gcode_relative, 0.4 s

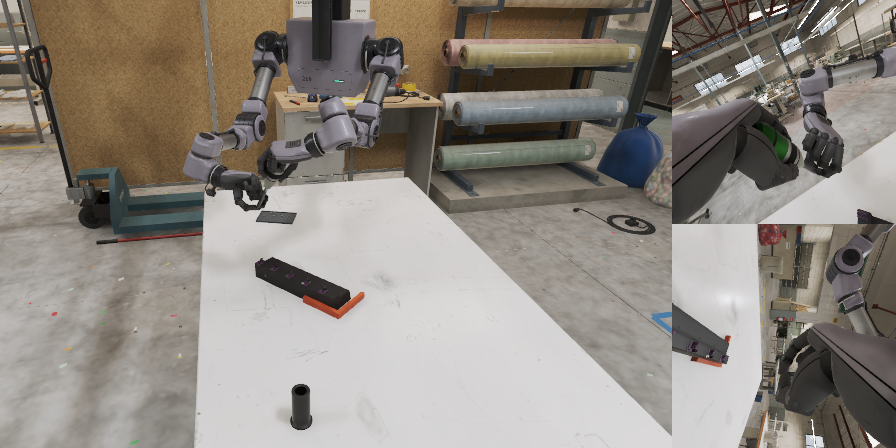R 647 -3 268, 55 65 -52, -67 72 19, 0, tips 16 40 108, 21 51 109, 5 45 63, -12 43 56, -28 41 51. L 648 50 382, -5 -46 -88, -35 84 -42, 29, tips 15 -24 124, 22 -68 125, 5 -67 125, -12 -43 56, -28 -40 51. Base. Camera 1727 561 831, -85 -26 -45, -30 95 2

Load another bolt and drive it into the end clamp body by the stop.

T1 M100 (thumb) 0.5 -1.9 1.2
T1 M100 (index) 0.0 1.9 1.0
T1 M100 (middle) 0.0 0.0 1.5
T1 M100 (ring) -0.1 -1.1 1.5
T1 M100 (little) -0.2 -1.3 2.2
T2 G91 G1 X1.2 Y0.3 Z-0.8 A1.4 B7.4 C14.4 S14.3
T2 M100 (thumb) -0.1 -1.2 -1.0
T2 M100 (index) 0.0 1.0 -0.1
T2 M100 (middle) 0.0 0.9 0.1
